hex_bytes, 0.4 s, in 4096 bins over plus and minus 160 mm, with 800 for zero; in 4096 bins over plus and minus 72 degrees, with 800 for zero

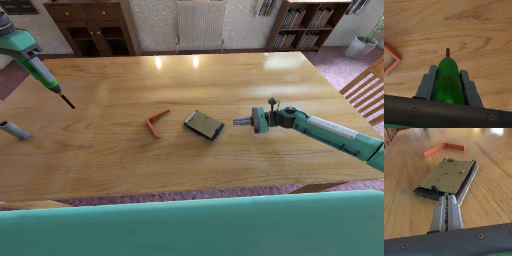R 201 528 413, -95 29 11, 12 0 99, 2. L -452 270 387, 0 100 1, -96 0 29, 35. Base. Head -3 54. Camera 586, 0 81 58, 100 0 0

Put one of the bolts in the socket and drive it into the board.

800800800800800800FFB6773E482B7FB803A14FFF800800800800800
